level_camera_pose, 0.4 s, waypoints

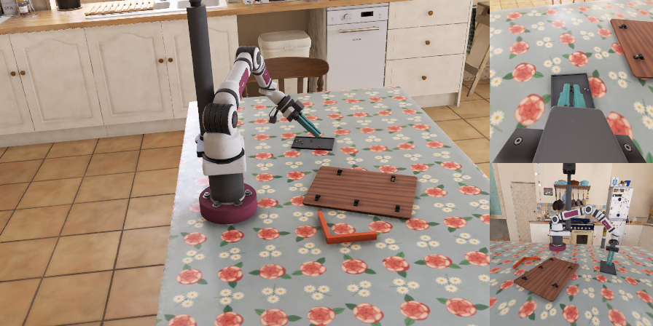R 211 777 1714, 69 65 -31, -41 0 -91, 6. Camera 819, -3 46 89, 100 7 0
R553694679569565469459500409006

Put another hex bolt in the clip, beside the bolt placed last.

R560690660535586464427501432000
